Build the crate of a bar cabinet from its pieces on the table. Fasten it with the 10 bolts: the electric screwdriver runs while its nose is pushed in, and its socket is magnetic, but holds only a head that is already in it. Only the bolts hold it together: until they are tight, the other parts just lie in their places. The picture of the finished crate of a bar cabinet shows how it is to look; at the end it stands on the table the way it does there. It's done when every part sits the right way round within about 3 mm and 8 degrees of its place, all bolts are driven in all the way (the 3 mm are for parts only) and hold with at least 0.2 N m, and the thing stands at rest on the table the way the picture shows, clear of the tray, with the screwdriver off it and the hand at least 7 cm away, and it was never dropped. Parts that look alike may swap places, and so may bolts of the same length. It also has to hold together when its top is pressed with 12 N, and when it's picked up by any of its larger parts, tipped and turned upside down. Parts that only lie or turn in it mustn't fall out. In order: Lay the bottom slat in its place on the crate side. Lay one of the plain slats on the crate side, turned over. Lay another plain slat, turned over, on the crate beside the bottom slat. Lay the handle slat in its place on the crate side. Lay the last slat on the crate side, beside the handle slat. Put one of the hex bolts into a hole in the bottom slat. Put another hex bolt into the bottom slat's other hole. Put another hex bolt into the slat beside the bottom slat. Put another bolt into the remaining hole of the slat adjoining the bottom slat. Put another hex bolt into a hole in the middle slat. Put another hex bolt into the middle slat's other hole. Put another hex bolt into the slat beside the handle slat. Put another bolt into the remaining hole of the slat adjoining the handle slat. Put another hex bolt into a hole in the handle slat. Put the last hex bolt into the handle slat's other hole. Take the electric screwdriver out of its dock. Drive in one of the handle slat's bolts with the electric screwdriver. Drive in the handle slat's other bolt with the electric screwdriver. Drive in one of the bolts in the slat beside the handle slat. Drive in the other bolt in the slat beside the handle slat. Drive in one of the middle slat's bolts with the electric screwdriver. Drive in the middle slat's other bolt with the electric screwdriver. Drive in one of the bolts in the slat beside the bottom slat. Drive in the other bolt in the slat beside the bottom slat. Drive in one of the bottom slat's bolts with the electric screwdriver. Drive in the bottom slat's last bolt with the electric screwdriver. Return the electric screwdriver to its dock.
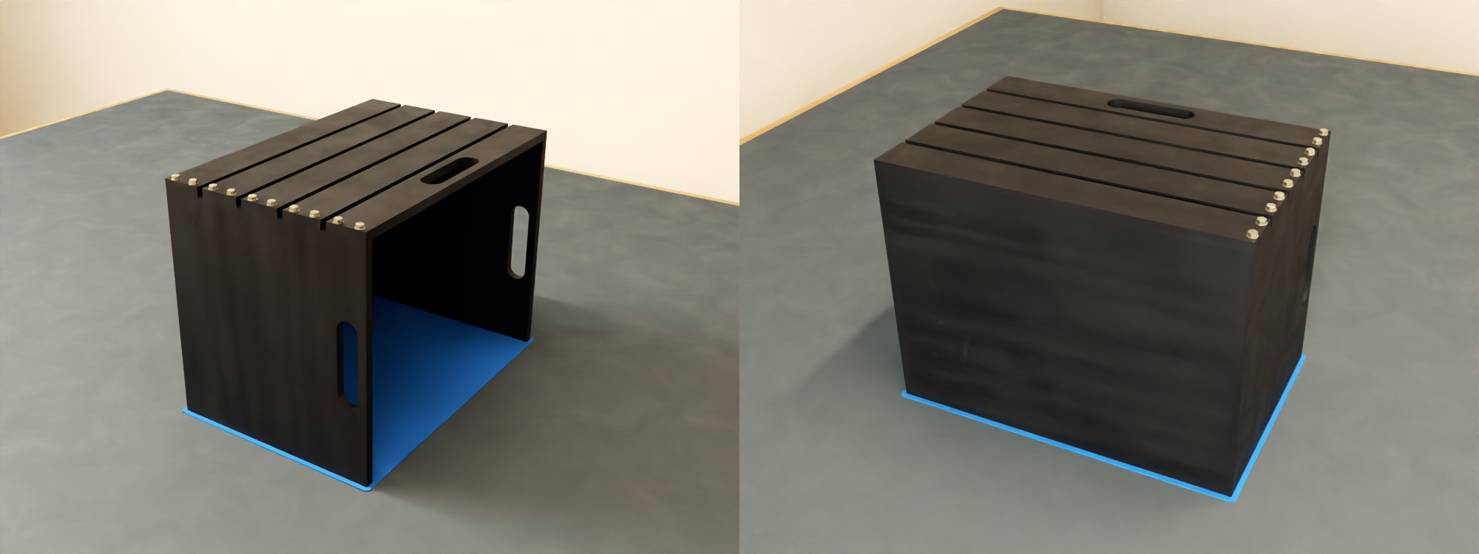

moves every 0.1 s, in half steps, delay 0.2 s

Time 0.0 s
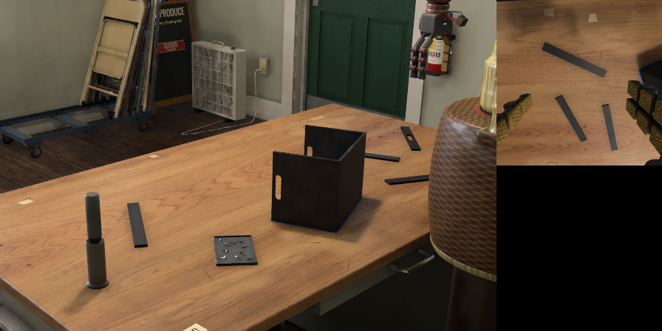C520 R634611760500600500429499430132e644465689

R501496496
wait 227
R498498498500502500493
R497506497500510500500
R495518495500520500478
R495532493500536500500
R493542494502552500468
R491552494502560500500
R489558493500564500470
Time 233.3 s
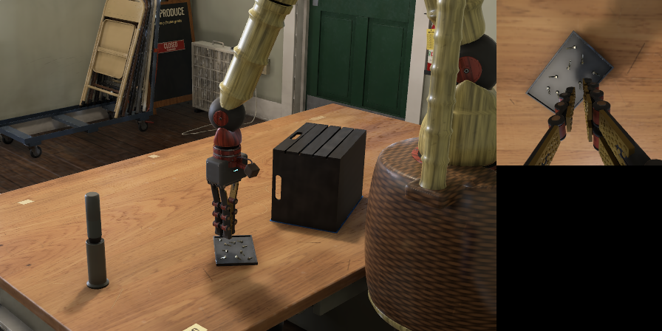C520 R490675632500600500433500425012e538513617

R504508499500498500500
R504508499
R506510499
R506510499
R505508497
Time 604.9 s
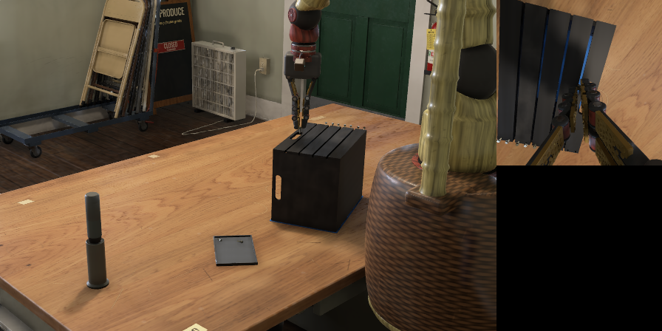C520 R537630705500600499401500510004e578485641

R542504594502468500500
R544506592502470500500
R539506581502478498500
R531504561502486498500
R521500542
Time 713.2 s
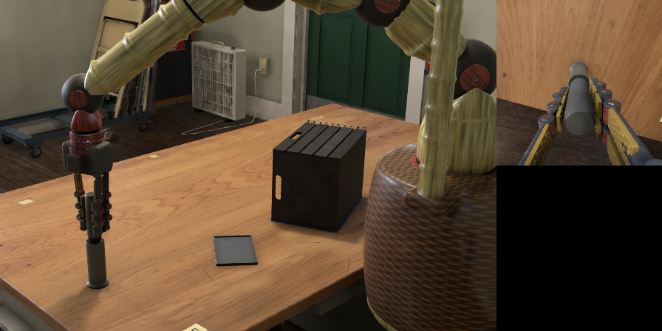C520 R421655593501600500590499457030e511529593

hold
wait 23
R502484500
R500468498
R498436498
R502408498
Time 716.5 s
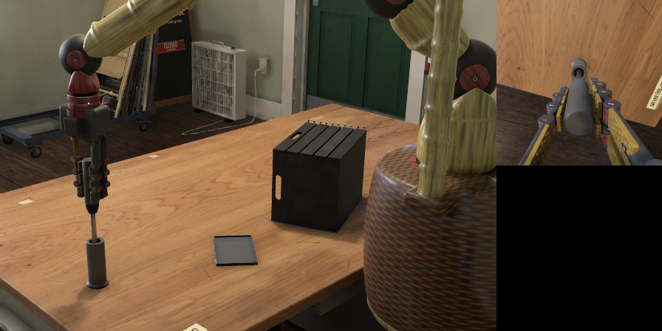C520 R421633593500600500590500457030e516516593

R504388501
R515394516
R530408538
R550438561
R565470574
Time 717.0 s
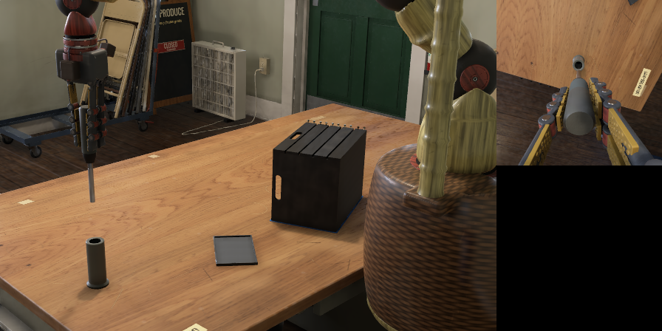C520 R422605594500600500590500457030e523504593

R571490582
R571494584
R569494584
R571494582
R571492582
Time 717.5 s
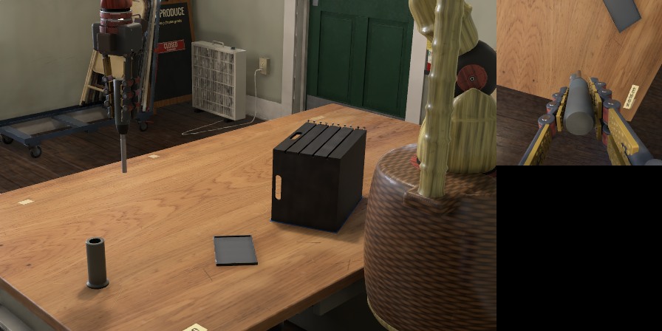C520 R437598613500600499590500457030e536492602

R573488583
R574488581
R572492580
R570496578
R571494576
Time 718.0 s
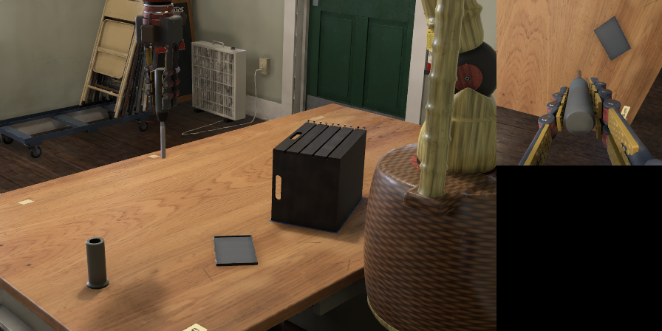C520 R456597635500600499590499457030e549484610

R573494576
R572494580
R573496583
R573496583
R573494583
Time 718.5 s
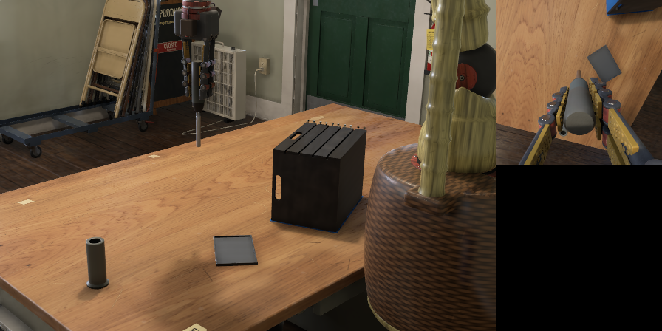C520 R474597656500600499590499457030e560480616

R571492582
R569492582
R568496581
R570500580
R572500578
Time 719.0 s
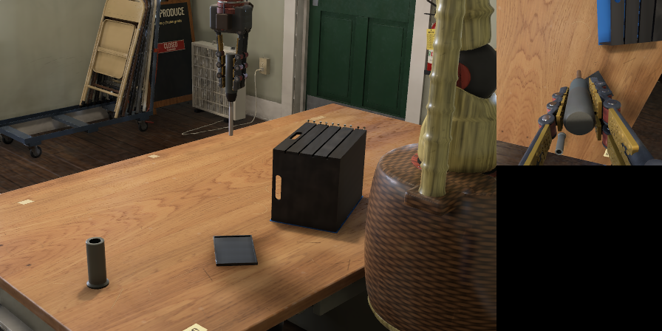C520 R493597678500600499590499457030e568478624

R574500581
R575502585
R574500587
R575492583
R574488581
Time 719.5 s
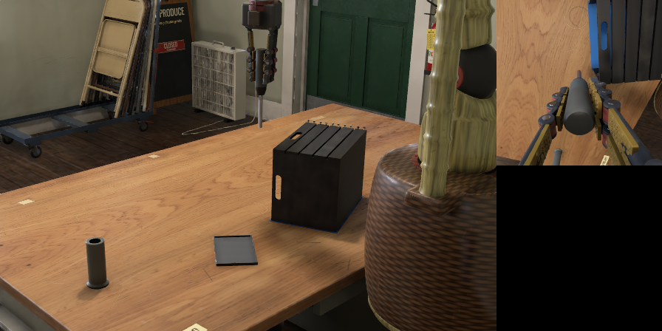C520 R513598702500600498590499457030e575479634

R574492579
R572494578
R566494577
R559502567
R549510556
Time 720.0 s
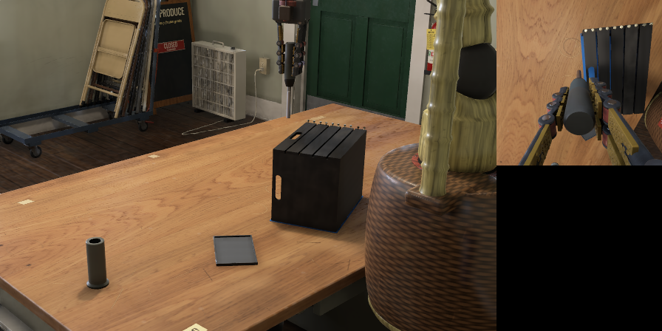C520 R531597722500600498590499457030e580481642

R536516539
R521518525
R510514510
hold
hold
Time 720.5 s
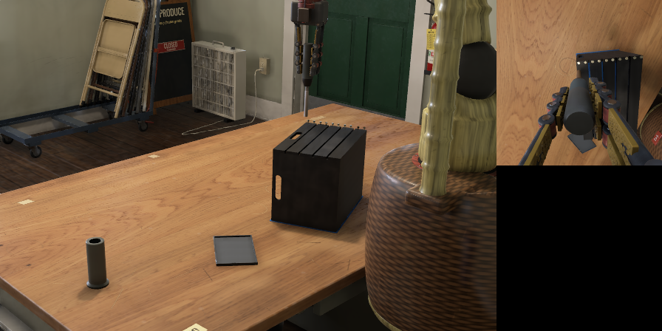C520 R542601736500600498590499457030e583485651

hold
hold
hold
hold
hold
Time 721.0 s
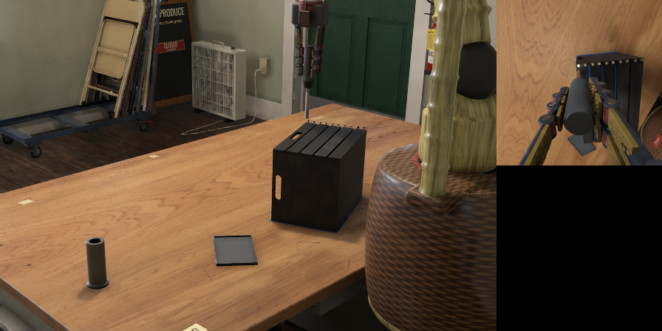C520 R543602736501600499590499457030e583485651

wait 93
R516498502
R537500507
R536500504
R518500500
R503500497
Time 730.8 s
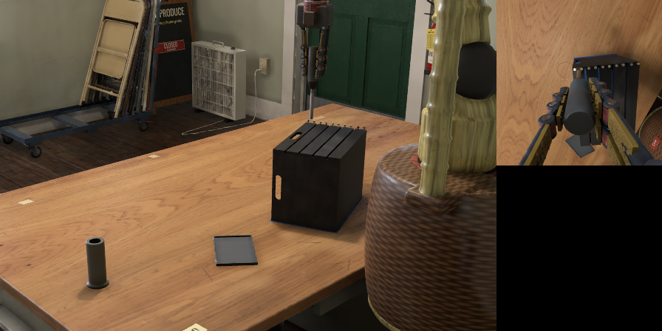C520 R547603737500600499590499457030e584485651

R497500497
R497500497
R501500496
R501500494
R501500494
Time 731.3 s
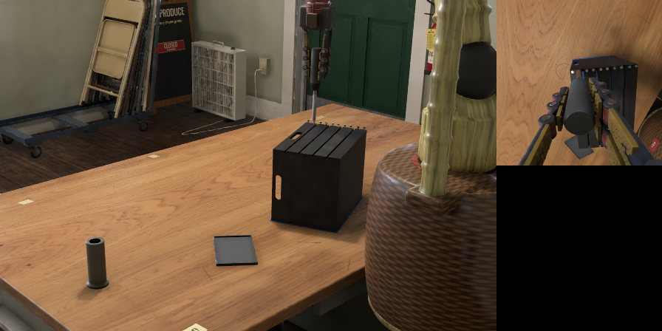C520 R548604737501600499590499457030e585485652

R501500496
hold
hold
hold
hold
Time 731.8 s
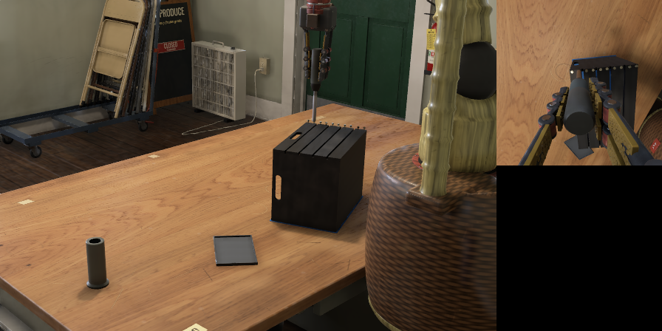C520 R548604737501600499590499457030e585486652

hold
hold
hold
hold
hold
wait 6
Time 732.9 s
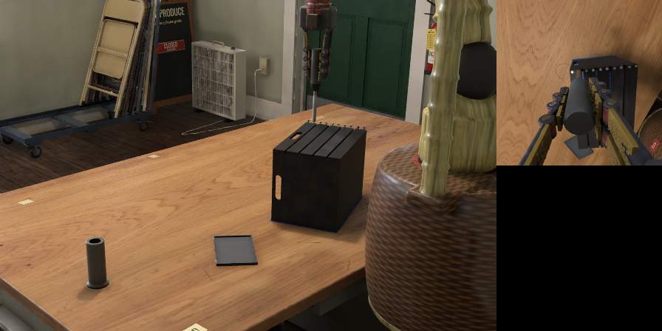C520 R548604737501600499590499457030e585486652

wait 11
R501502496
R501504496
R501506496
R501506496
R501506496
R501506496
R501506496
hold
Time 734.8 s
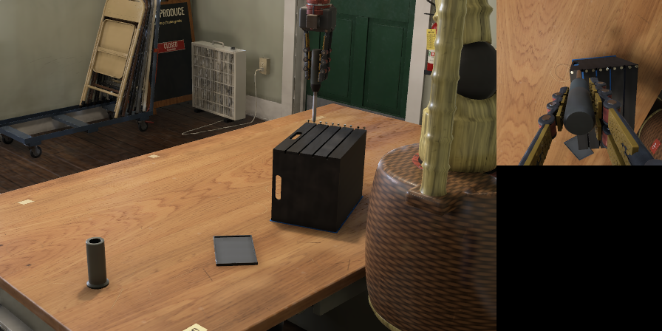C520 R548605737501600499590499457030e585486652

R501506494
R501506494
hold
R501506496
R501508496
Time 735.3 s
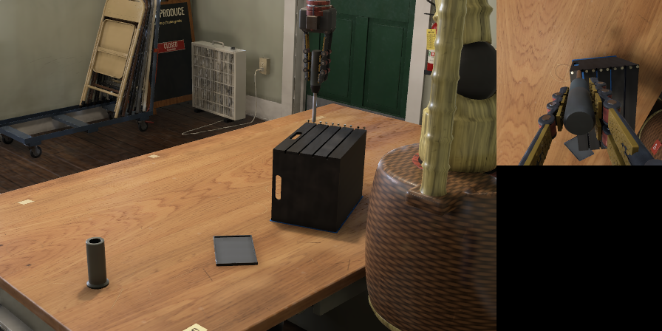C520 R548606737501600500590499457030e584486652

hold
hold
hold
R501508494
hold
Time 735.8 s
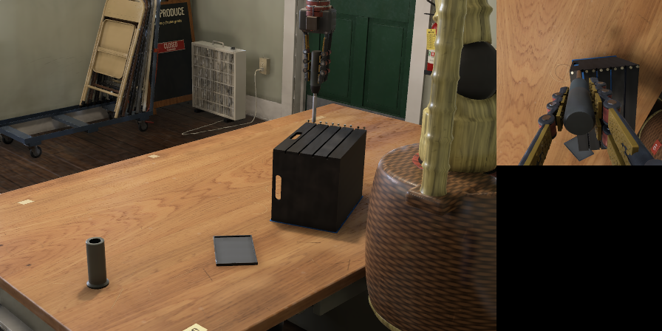C520 R548606737501600499590499457030e584486653

hold
hold
hold
R503508497
hold
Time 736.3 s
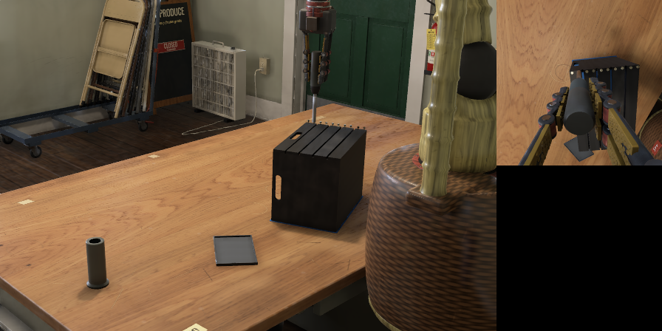C520 R548606737501600500590499457030e584486653

hold
hold
hold
R501508494
hold
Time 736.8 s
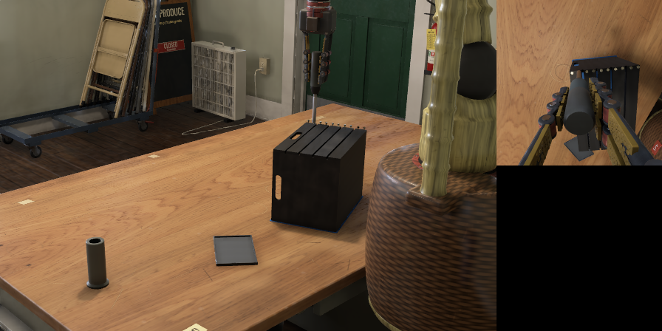C520 R548607737501600499590499457030e584486653

hold
hold
hold
R501508496
hold
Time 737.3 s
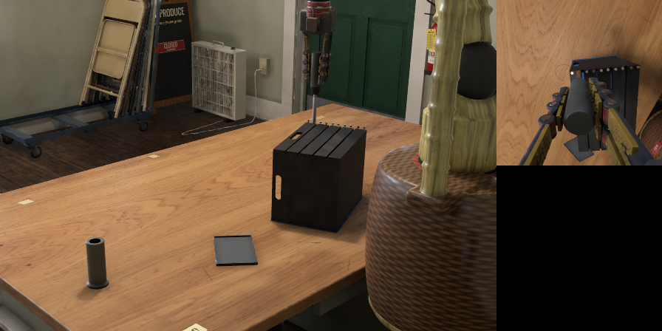C520 R548607737501600500590499457030e584486653

hold
hold
hold
R501508494
hold
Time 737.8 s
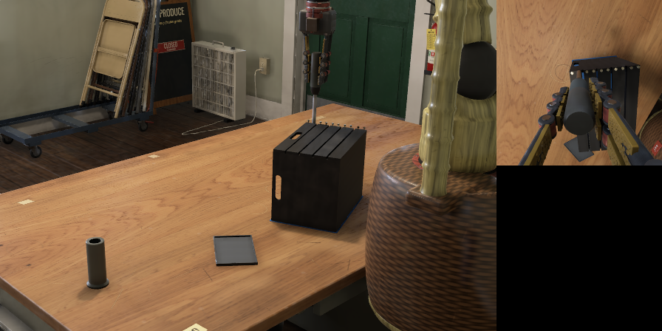C520 R548607737501600499590499457030e584487653

hold
hold
hold
R503508497
hold
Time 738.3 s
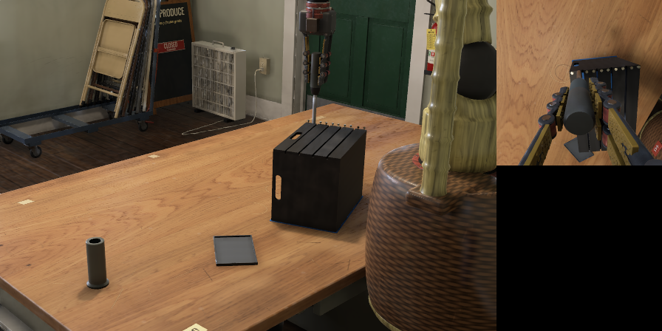C520 R548607737501600500590499457030e584487653

hold
hold
hold
hold
hold
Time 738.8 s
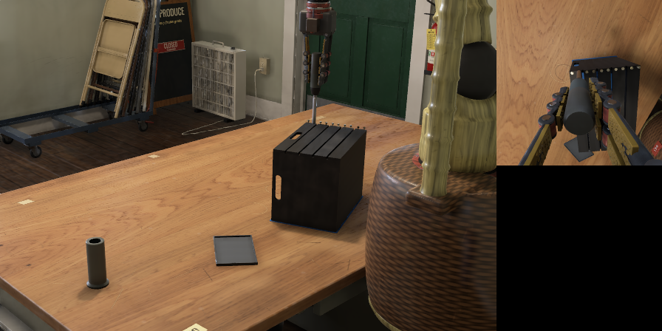C520 R548607737501600499590499457030e584487653

hold
hold
hold
hold
hold
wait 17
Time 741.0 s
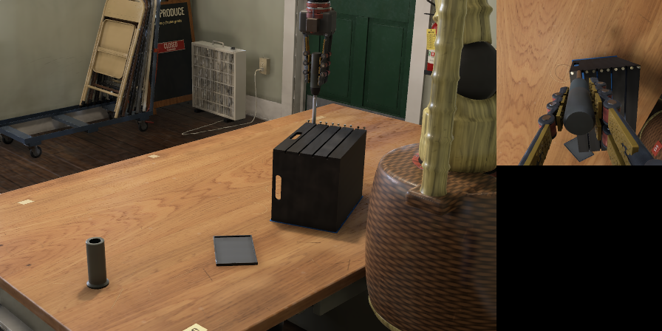C520 R548607737501600499590499457030e584487653

hold
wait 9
R501502496
R501492496
R500486498
R501484496
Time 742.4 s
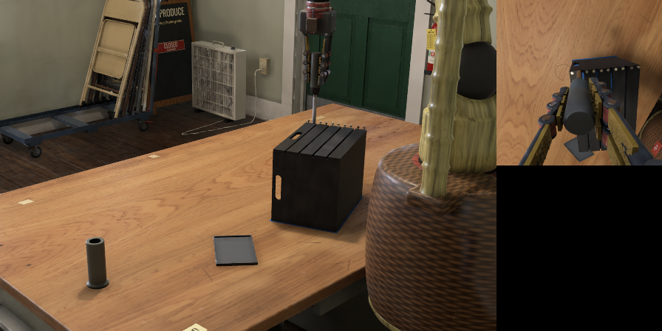C520 R548607737501600499590499457030e584487653

R501480496
R501474496
R497478497
R487484501
R480490506
